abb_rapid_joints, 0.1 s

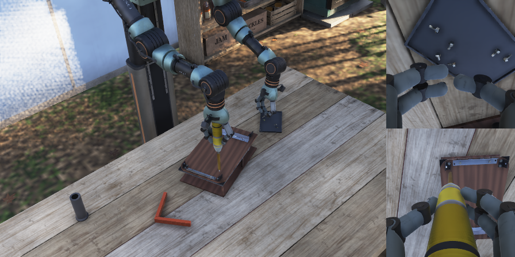R joints 42 -4 49 -2 -92 161, 620 -191 1014, -2 2 -100, -93 -37 1, 24, tips 0 -22 145, 12 20 146, -12 19 146. L joints 12 4 53 18 -69 161, 435 230 796, -4 -21 -98, 98 -18 0, 6, tips 0 12 129, 12 -11 131, -12 -11 130. Torso joints 943. Base. Camera 1531 -920 2012, -64 44 -63, 62 78 -8
T_ROB_R: MoveAbsJ [41.8,-4.3,49.2,-2.1,-91.8,161.4], vmax, fine, tool0;
T_ROB_R: g_MoveTo 23.9;
T_ROB_R: Set_thumb [0.0,-21.8,144.9];
T_ROB_R: Set_index [11.5,19.8,146.3];
T_ROB_R: Set_middle [-11.5,18.5,146.3];
T_ROB_L: MoveAbsJ [12.5,4.4,52.5,17.6,-68.7,161.4], vmax, fine, tool0;
T_ROB_L: g_MoveTo 5.6;
T_ROB_L: Set_thumb [0.0,12.0,129.2];
T_ROB_L: Set_index [11.5,-10.8,130.5];
T_ROB_L: Set_middle [-11.5,-10.7,130.5];
Set_torso [942.6];
Set_base [0.0,0.0,0.0];

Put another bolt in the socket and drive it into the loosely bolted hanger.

T_ROB_R: MoveAbsJ [41.8,-4.4,49.4,-2.2,-91.9,161.4], vmax, fine, tool0;
T_ROB_R: g_MoveTo 9.1;
T_ROB_R: Set_thumb [0.0,4.9,132.5];
T_ROB_R: Set_index [11.5,-1.3,138.2];
T_ROB_R: Set_middle [-11.5,-1.5,138.0];
T_ROB_L: MoveAbsJ [13.5,4.7,49.9,16.3,-66.9,169.6], vmax, fine, tool0;
T_ROB_L: g_MoveTo 5.9;
T_ROB_L: Set_thumb [0.0,11.4,129.1];
T_ROB_L: Set_index [11.5,-10.9,130.4];
T_ROB_L: Set_middle [-11.5,-10.8,130.4];
Set_base [-0.1,0.1,0.0];
